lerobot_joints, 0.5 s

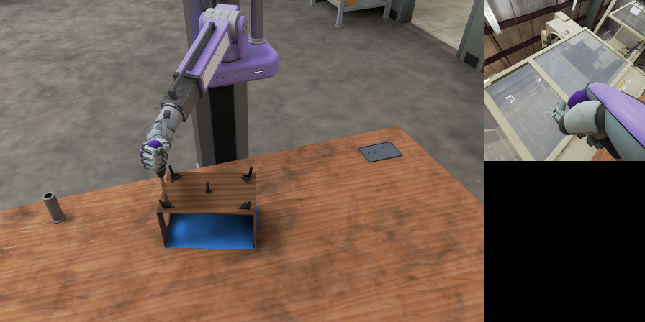R joints 36 76 105 137 -42 -57, 725 -331 366, 86 48 13, 42 -85 32, 0, tips 36 65 101, 19 32 73, 6 29 74, -8 26 69, -20 27 68. Torso joints 695. Base. Camera 1567 -364 1031, -74 20 -64, 29 96 -3
{"j1.pos": 36.4, "j2.pos": 75.7, "j3.pos": 104.9, "j4.pos": 137.3, "j5.pos": -42.3, "j6.pos": -57.1, "grip.pos": 0, "thumb_x.pos": 36.2, "thumb_y.pos": 65.4, "thumb_z.pos": 101.3, "index_x.pos": 19.3, "index_y.pos": 31.7, "index_z.pos": 73.5, "middle_x.pos": 5.8, "middle_y.pos": 28.8, "middle_z.pos": 74.0, "ring_x.pos": -8.3, "ring_y.pos": 25.8, "ring_z.pos": 69.2, "little_x.pos": -20.2, "little_y.pos": 27.2, "little_z.pos": 68.5, "t1.pos": 695.0, "forward.pos": 0.0, "left.pos": 0.0, "turn_left.pos": 0.0}

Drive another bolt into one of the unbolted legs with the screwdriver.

{"j1.pos": 36.3, "j2.pos": 75.5, "j3.pos": 103.7, "j4.pos": 137.1, "j5.pos": -42.3, "j6.pos": -57.2, "grip.pos": 0, "thumb_x.pos": 34.2, "thumb_y.pos": 68.8, "thumb_z.pos": 99.9, "index_x.pos": 19.3, "index_y.pos": 30.7, "index_z.pos": 66.5, "middle_x.pos": 5.9, "middle_y.pos": 28.8, "middle_z.pos": 72.9, "ring_x.pos": -9.3, "ring_y.pos": 28.8, "ring_z.pos": 54.2, "little_x.pos": -17.2, "little_y.pos": 28.2, "little_z.pos": 53.5, "t1.pos": 695.1, "forward.pos": 0.0, "left.pos": 0.0, "turn_left.pos": 0.0}
